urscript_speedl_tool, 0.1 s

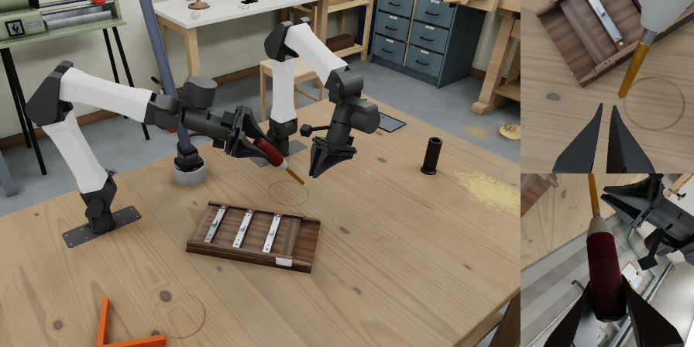R 2 551 886, 95 28 -12, 25 -49 83, 35. L 129 662 940, -27 91 -30, -54 12 83, 12. Camera 782, -1 58 82, 100 2 0

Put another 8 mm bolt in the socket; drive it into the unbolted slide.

speedl(in_tool([0.053, 0.023, -0.124, 0.07, 0.66, -0.86]), a=5) # right
rq_move(153) # right
speedl(in_tool([0.169, -0.026, 0.091, -0.55, 0.06, 0.27]), a=5) # left
rq_move(225) # left
